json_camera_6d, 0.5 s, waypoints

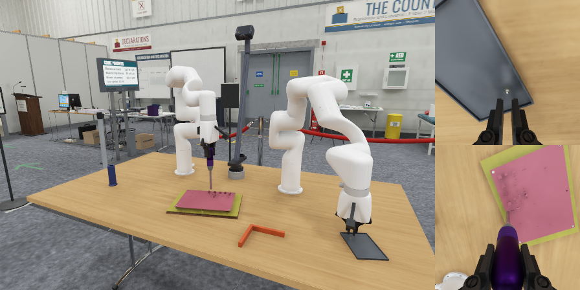R -37 31 1246, 4 97 23, -51 21 -83, 31. L 479 293 928, 10 92 37, -84 -12 52, 10. Camera 547, -1 -97 -23
{"right": {"position": [-0.037, 0.031, 1.246], "rotation": [0.857, 0.088, -0.508, -0.514, 0.212, -0.831], "gripper": 0.031}, "left": {"position": [0.479, 0.293, 0.928], "rotation": [-0.525, 0.364, -0.769, -0.845, -0.117, 0.522], "gripper": 0.010}}

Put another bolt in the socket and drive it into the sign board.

{"right": {"position": [-0.038, 0.034, 1.246], "rotation": [0.857, 0.087, -0.507, -0.514, 0.212, -0.831], "gripper": 0.000}, "left": {"position": [0.479, 0.293, 0.928], "rotation": [-0.526, 0.363, -0.769, -0.845, -0.117, 0.522], "gripper": 0.010}}
